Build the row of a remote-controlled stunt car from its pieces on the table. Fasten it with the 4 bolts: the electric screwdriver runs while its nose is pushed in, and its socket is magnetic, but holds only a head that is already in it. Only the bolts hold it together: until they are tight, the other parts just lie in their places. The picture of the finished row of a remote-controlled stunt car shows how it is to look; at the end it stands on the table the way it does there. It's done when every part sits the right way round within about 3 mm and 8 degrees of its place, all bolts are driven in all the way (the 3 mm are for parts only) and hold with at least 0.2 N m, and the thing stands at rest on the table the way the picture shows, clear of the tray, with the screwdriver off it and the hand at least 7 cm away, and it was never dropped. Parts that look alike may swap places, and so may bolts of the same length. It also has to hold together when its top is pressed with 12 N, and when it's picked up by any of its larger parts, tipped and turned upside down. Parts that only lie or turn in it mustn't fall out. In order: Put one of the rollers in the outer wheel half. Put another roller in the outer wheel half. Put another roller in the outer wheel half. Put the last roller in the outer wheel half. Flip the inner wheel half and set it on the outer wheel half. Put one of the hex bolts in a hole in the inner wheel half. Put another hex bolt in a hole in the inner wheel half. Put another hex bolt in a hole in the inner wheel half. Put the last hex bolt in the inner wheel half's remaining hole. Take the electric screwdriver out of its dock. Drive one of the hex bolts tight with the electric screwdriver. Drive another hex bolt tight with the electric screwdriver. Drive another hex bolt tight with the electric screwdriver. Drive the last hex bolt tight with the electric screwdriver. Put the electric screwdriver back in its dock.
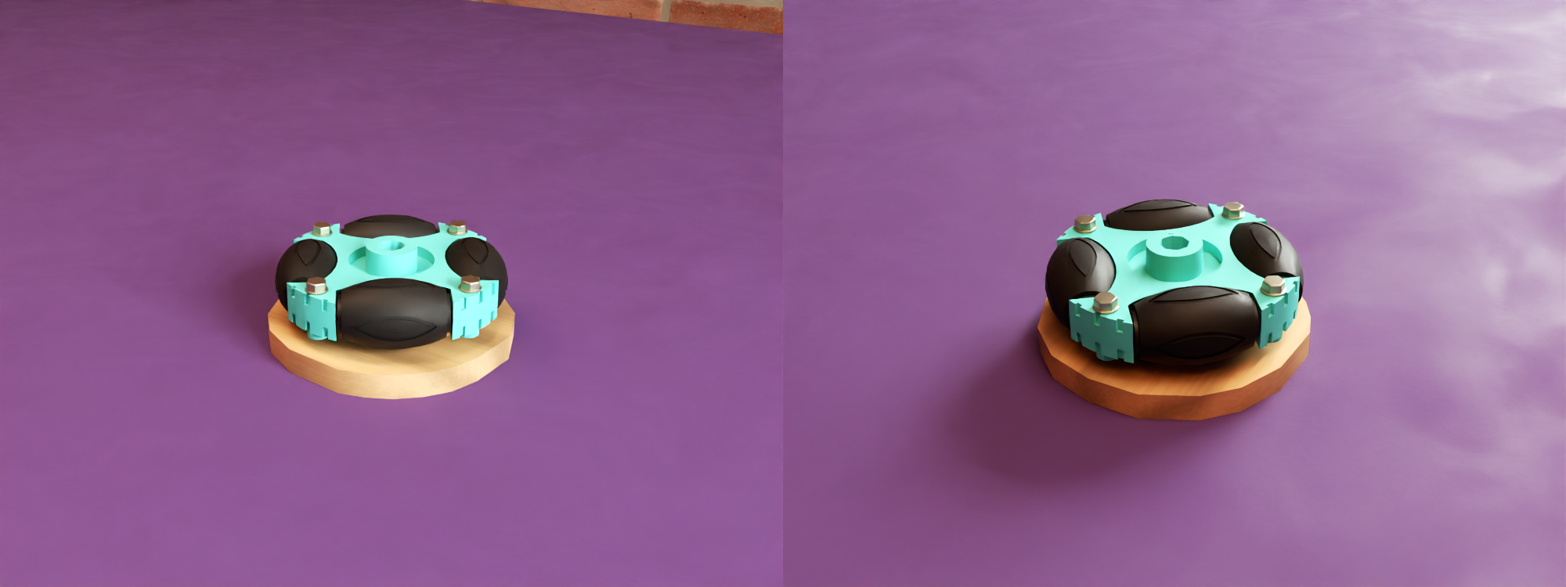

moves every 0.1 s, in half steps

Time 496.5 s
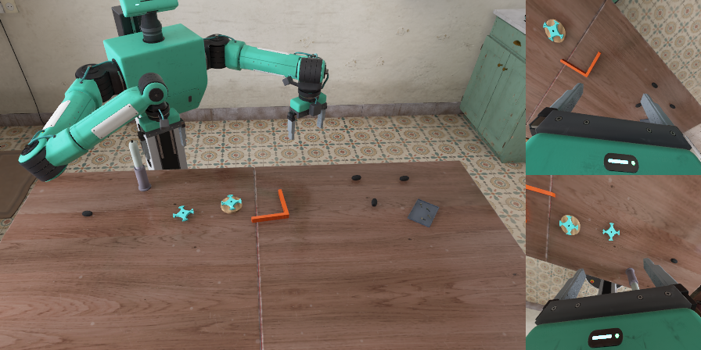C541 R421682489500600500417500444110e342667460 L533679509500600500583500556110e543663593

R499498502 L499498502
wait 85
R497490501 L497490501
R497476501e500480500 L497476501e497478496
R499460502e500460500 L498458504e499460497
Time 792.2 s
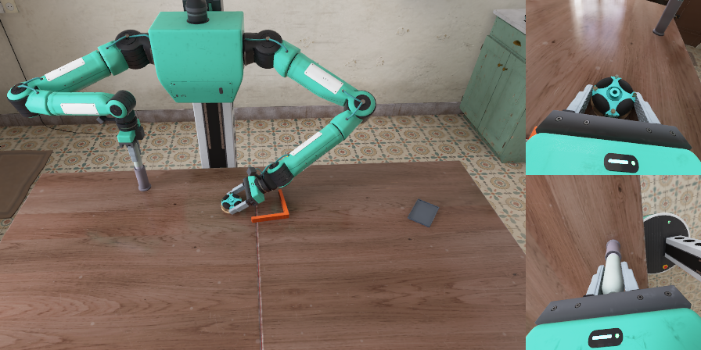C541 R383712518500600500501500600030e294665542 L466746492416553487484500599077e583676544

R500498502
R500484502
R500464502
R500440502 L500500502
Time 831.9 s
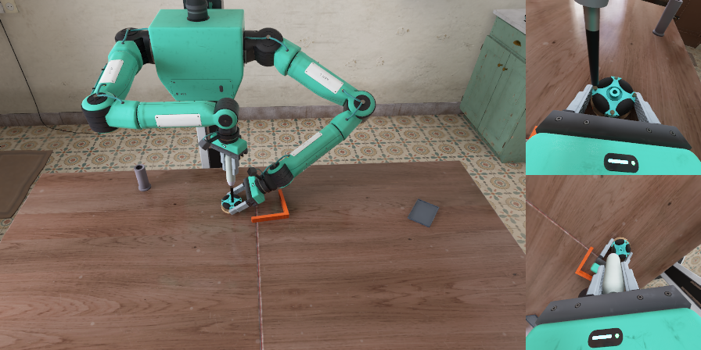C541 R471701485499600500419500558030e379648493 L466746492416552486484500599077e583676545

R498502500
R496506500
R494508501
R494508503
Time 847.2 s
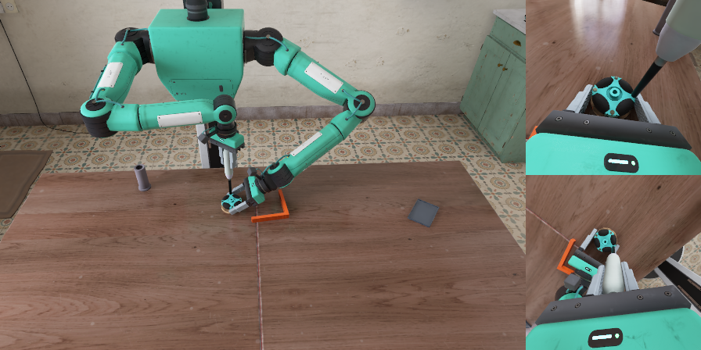C541 R468707501500600499419500558030e376654494 L466746492416552486484500599077e583676545

hold
R496510500
hold
hold
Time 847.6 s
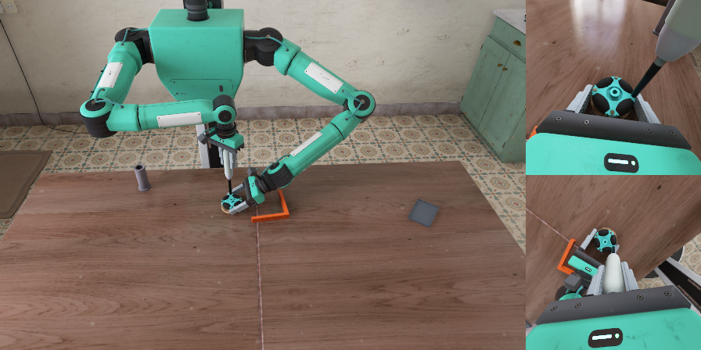C541 R468707501500600500419500558030e375654494 L466746492416552486484500599077e583676545

hold
hold
hold
hold
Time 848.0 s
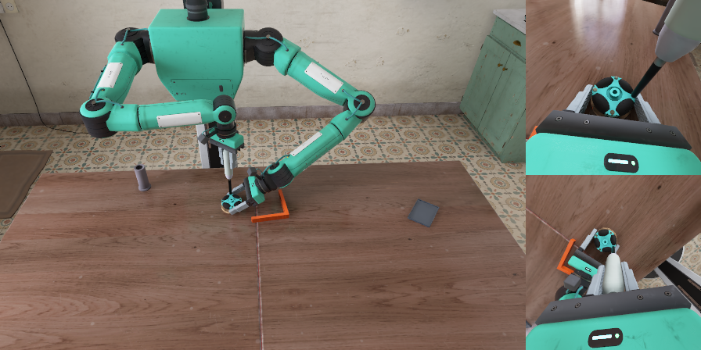C541 R468707501500600500419500558030e375654494 L466746492416552486484500599077e583676545

hold
R498510502
hold
hold
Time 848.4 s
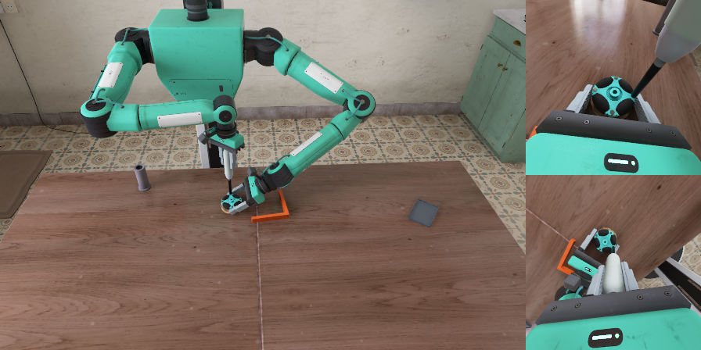C541 R468707501500600499419500558030e376654494 L466746492416552486484500599077e583676545

R496510502
hold
R498512502
hold
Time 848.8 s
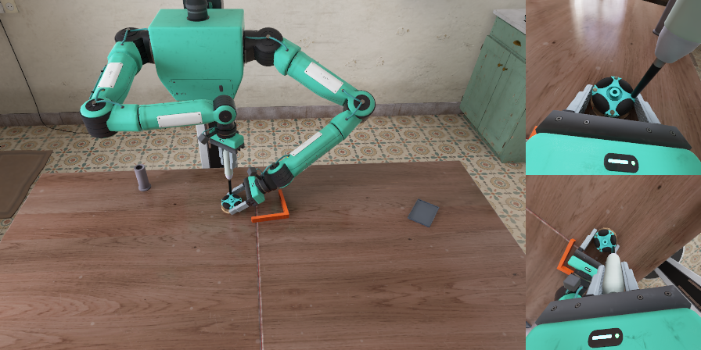C541 R468707501500600499419500558030e375654494 L466746492416552486484501599077e583676545

hold
hold
hold
hold
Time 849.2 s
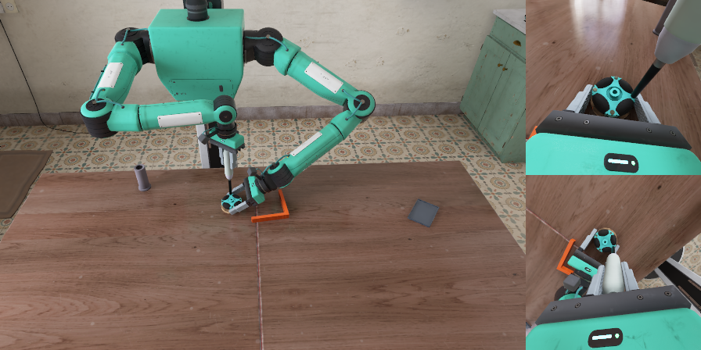C541 R468707501499600499419500558030e376654494 L466746492416552486484500599077e583676545

hold
R498510500
hold
hold
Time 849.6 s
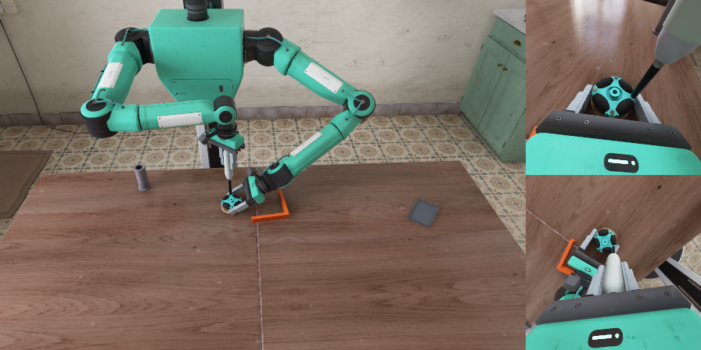C541 R468707501499600500419500558030e376654494 L466746492416552486484500599077e583676545

hold
hold
hold
hold
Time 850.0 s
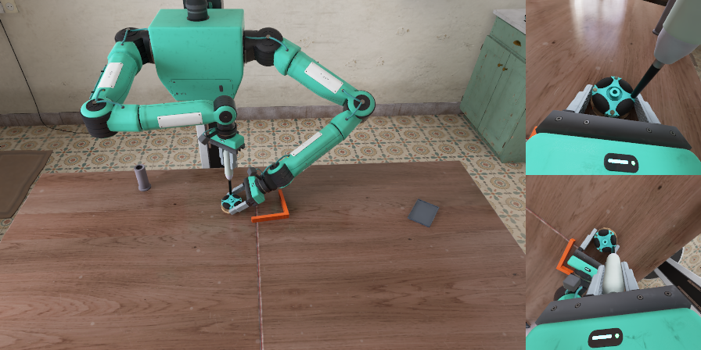C541 R468708501499600500419500558030e376654494 L466746492416552486484500599077e583676545

hold
hold
hold
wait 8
R496502502
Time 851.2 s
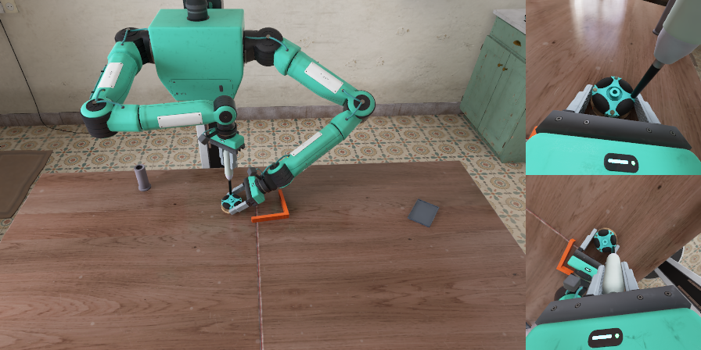C541 R468708501499600500419500558030e376654494 L466746492416552486484500599077e583676545

R496494502
R498486500
R498482500
R494468501500496500500
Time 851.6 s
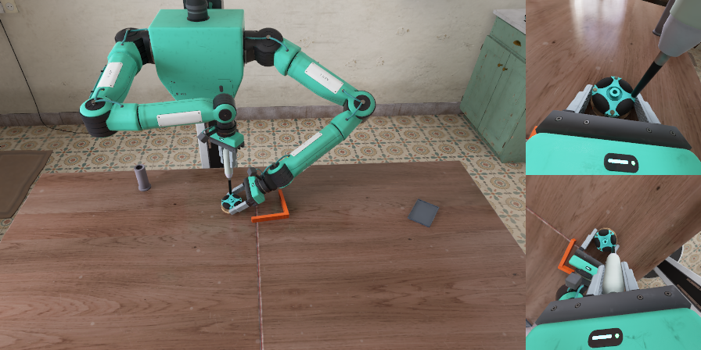C541 R468705501500600500419500558030e375653494 L466746492416552487484500599077e583676545

R488458503498488500500
R470450505500480500500 L498504502
R447444510500474500500 L498502502500500498518
R425444514500472500500 L498500502
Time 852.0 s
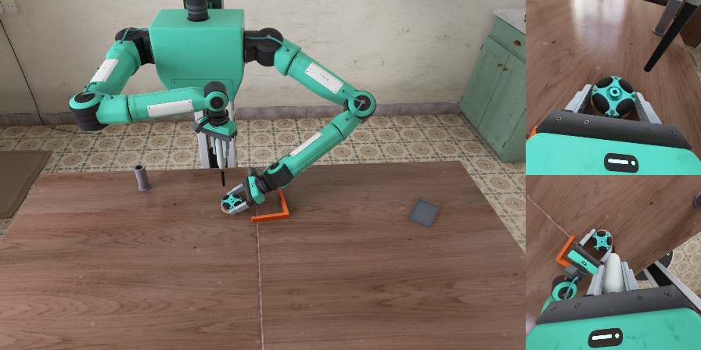C541 R460695502500600499411500545030e370647493 L467746492416553487484500599091e583675545

R410450520500474500500
R406458523500478500500
R404464525500478500500
R404468525500478502500
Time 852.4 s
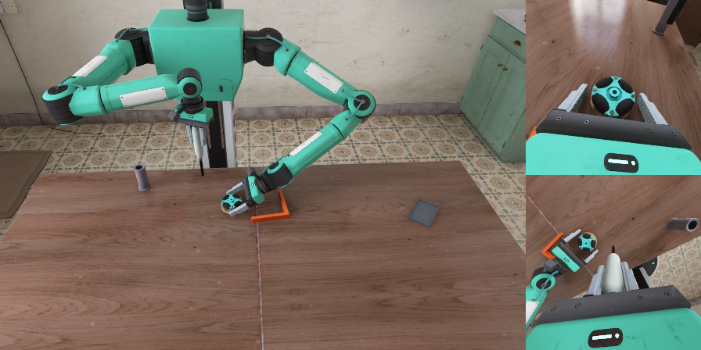C541 R441686506500600499404501529030e352643496 L466746492416553487484500599095e583675544

R402472523500480502500
R402474523500480500500 L508494503
R402478525500482500500 L523486506
R402478527500482502500 L537476508
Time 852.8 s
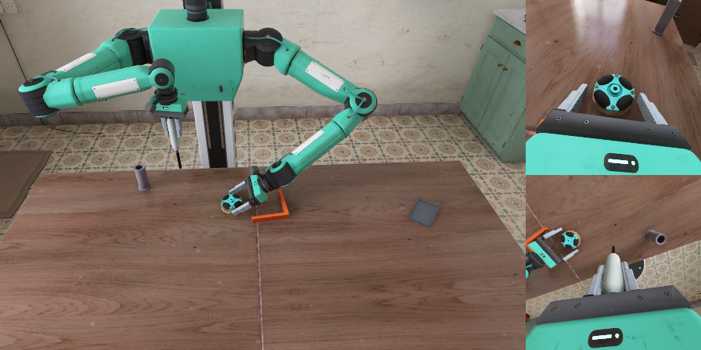C541 R424682510501600499401501517030e332641504 L469745492416553486484500599095e584674546

R401480529500480502500 L547466511
R400482527500478500500 L545460509
R400486527502478500500 L535460508
R398492525502476502500 L533452506
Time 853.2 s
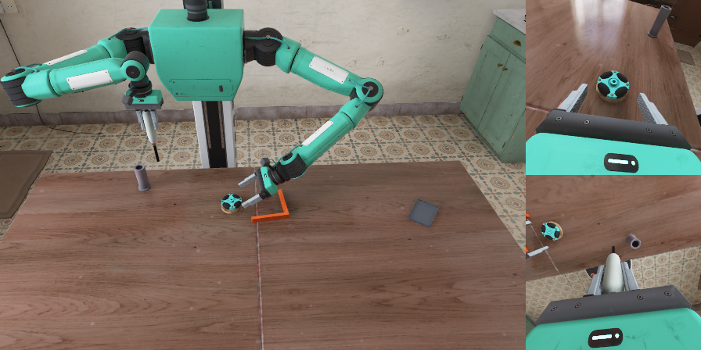C541 R401678516501600499400501499030e312641517 L479736494416553486484500599095e590669554

R400502523500474502500e408504595 L539442508
R414516520500472500500 L547438511e526458539
R433528513500470500500e440516577 L552442512
R460544504500476502500 L545456511
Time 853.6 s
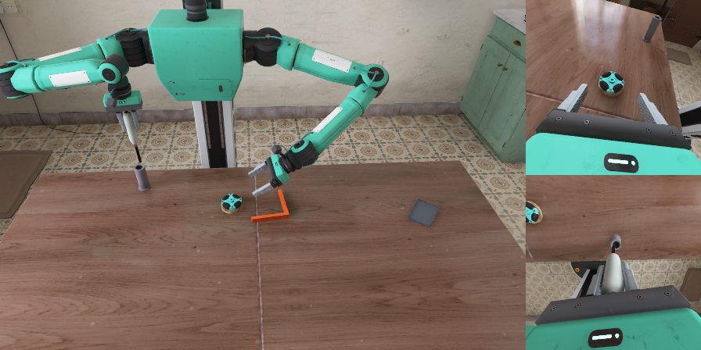C541 R384683519501600499402500479030e295644536 L489724496416553486484500599095e596660563

R482548498498486502500 L539462504
R496564500500494500500 L523480504
R500576502 L510490503
R500572504
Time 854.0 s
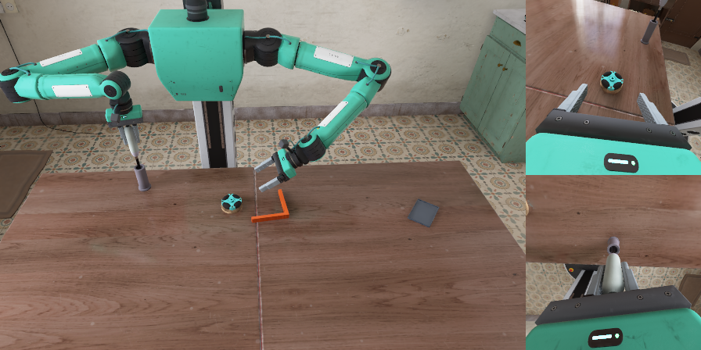C541 R383697519501600499403500474030e293650540 L493720497416553486484500599095e598656567

R498562504
R498546504
R500534504
R502518502e502504498
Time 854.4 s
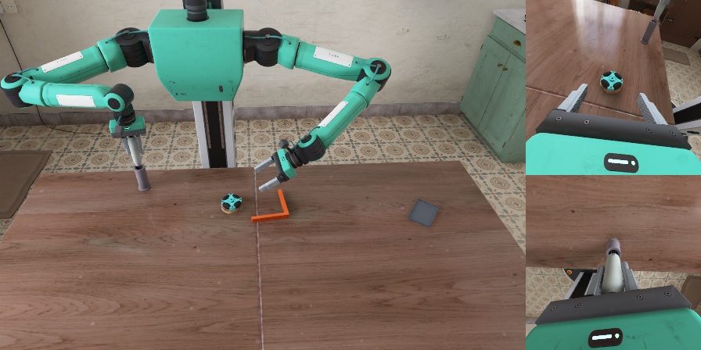C541 R383707519501600499403500475030e293655542 L493720497416553487484500599095e598656567

hold
R500498502
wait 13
R498500502
R498502500
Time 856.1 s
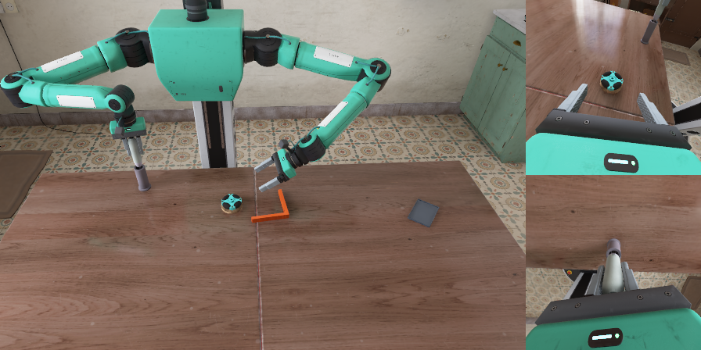C541 R383708519501600499403500475030e293655541 L493720497416553487484500599095e598656567

R498504500
R498504502
R498506502
R498506502
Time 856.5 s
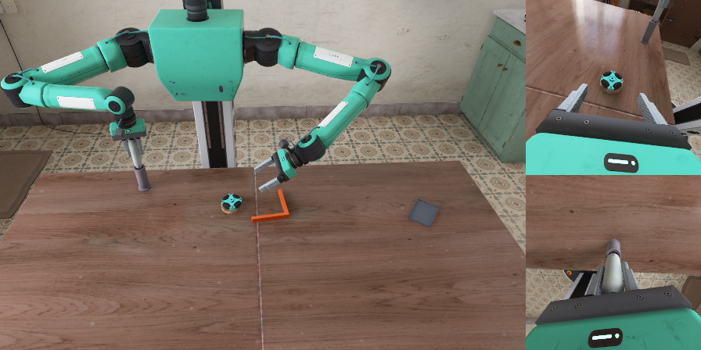C541 R383709519501600499403500475030e293656542 L493720497416553487484500599095e598656567

R500508500
R500508502
R500508502
R500506502
